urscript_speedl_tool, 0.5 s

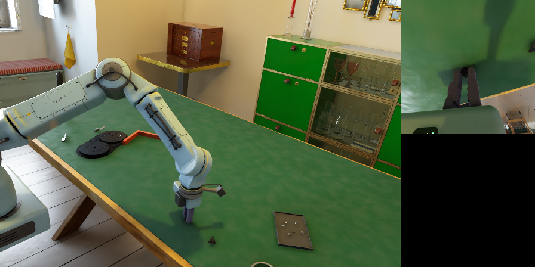R 16 624 753, 0 100 0, 47 0 -88, 11. Base. Camera 640, 3 42 91, 100 -8 0

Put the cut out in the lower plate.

speedl(in_tool([0.000, 0.000, -0.014, 0.00, 0.00, 0.00]), a=5)
rq_move(255)
set_base([0.000, 0.000, 0.000])
